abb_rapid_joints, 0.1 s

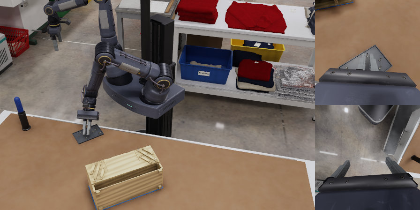R joints 81 -11 28 102 -7 72 -7, 235 -489 311, 0 0 -100, 71 71 0, 110. L joints -41 71 1 102 -88 60 -27, 455 2 31, 57 41 -71, 58 -81 0, 10. Torso joints 507. Base. Camera 1134 1082 1186, -60 -51 -62, -66 75 2
T_ROB_R: MoveAbsJ [81.4,-11.2,27.9,101.7,-6.9,72.3,-6.9], vmax, fine, tool0;
T_ROB_R: g_MoveTo 109.8;
T_ROB_L: MoveAbsJ [-40.8,71.3,1.1,102.2,-87.8,59.5,-26.6], vmax, fine, tool0;
T_ROB_L: g_MoveTo 10.2;
Set_torso [506.6];
Set_base [0.0,0.0,0.0];

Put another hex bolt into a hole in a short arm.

T_ROB_R: g_MoveTo 110.0;
T_ROB_L: MoveAbsJ [-40.0,71.7,0.3,101.8,-89.1,58.5,-26.7], vmax, fine, tool0;
T_ROB_L: g_MoveTo 10.1;
Set_base [0.0,0.1,0.0];
